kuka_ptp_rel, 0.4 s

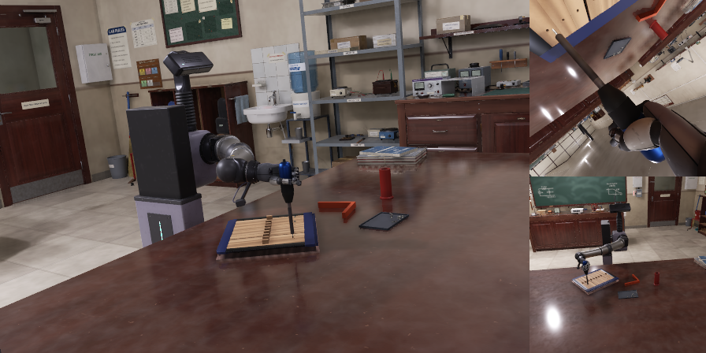R joints 85 123 -86 28 -8 83 3, -306 -738 199, -27 -96 -10, 96 -26 -7, 0, tips 13 43 101, 18 47 102, 4 33 102, -9 36 97. Torso joints 601. Base. Camera -1496 -1586 526, 76 61 -20, 60 -79 -11

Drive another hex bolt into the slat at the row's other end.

PTP_REL {A1 0.83, A2 4.87, A3 -0.10, A4 -9.86, A5 -0.52, A6 -4.96, A7 0.39}
